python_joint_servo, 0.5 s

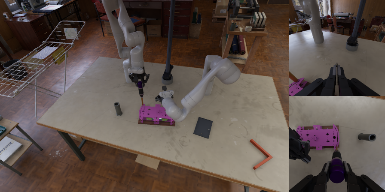R joints 15 16 -28 99 9 67 -36, 375 -99 1019, 0 -1 -100, 15 -99 1, 31. L joints -5 64 -40 88 -17 78 131, 323 36 901, -79 -45 -41, -49 87 0, 2. Camera 1136 250 1712, -66 -28 -69, -32 94 -8
right.servo_j([0.261, 0.286, -0.485, 1.725, 0.151, 1.165, -0.635])
right.gripper.move(0.031)
left.servo_j([-0.095, 1.121, -0.704, 1.528, -0.295, 1.365, 2.279])
left.gripper.move(0.002)

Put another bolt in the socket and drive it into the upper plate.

right.servo_j([0.259, 0.278, -0.485, 1.710, 0.146, 1.185, -0.630])
right.gripper.move(0.015)
left.gripper.move(0.001)
